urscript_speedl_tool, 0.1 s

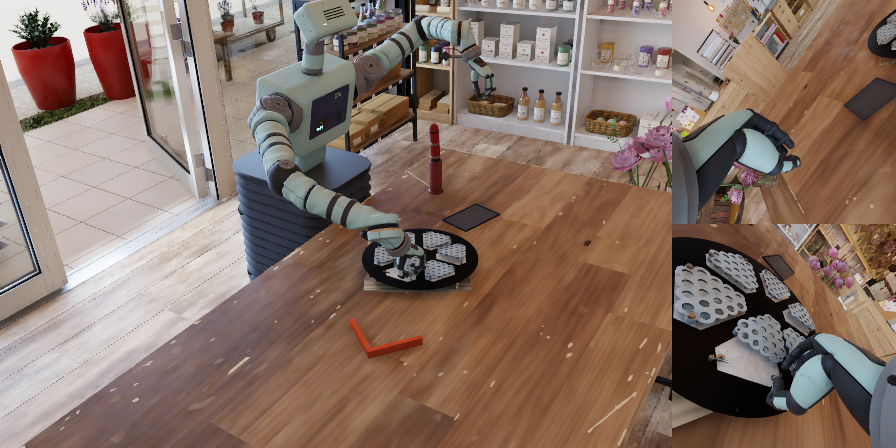R 126 969 1467, -3 100 -2, 84 4 54, 8, tips 14 24 91, 15 54 92, 5 36 62. L 409 712 2079, 0 100 0, -68 0 73, 10, tips 13 -27 105, 18 -51 105, 3 -50 105. Base. Camera 1007, -3 48 88, 100 7 0

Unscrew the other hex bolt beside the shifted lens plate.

speedl(in_tool([-0.004, -0.005, 0.003, 0.01, 0.05, 1.21]), a=5) # right
rq_move(227) # right
set_thumb([0.000, 0.000, 0.000]) # right
set_index([0.000, 0.000, 0.000]) # right
set_middle([0.000, 0.000, 0.000]) # right
speedl(in_tool([0.000, 0.000, 0.000, 0.00, 0.00, 0.00]), a=5) # left
rq_move(223) # left
set_thumb([0.000, 0.000, 0.000]) # left
set_index([0.000, 0.000, 0.000]) # left
set_middle([0.000, 0.000, 0.000]) # left
set_base([0.000, 0.000, 0.00])
